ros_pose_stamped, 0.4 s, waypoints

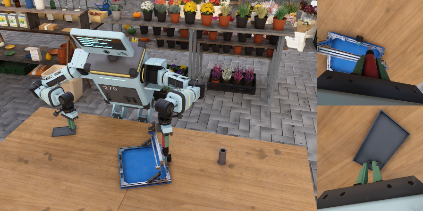R 353 -234 33, 0 -1 -100, -34 -94 1, 14. L 538 443 187, 5 4 -100, 87 50 6, 31. Base. Camera 1747 778 1190, -81 -25 -53, -28 96 -2
right_pose: {position: {x: 0.3529, y: -0.2336, z: 0.0334}, orientation: {x: 0.985, y: -0.172, z: 0.000, w: 0.004}}
right_gripper: {position: 0.0136}
left_pose: {position: {x: 0.5383, y: 0.4434, z: 0.1869}, orientation: {x: 0.500, y: 0.865, z: 0.030, w: 0.010}}
left_gripper: {position: 0.0311}
base: {forward: 0.0000, left: 0.0000, turn_left: 0.000}

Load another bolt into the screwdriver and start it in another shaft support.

right_pose: {position: {x: 0.3530, y: -0.2337, z: 0.0331}, orientation: {x: 0.985, y: -0.172, z: 0.000, w: 0.004}}
left_pose: {position: {x: 0.5388, y: 0.4439, z: 0.1887}, orientation: {x: 0.500, y: 0.866, z: 0.028, w: 0.009}}
left_gripper: {position: 0.0000}
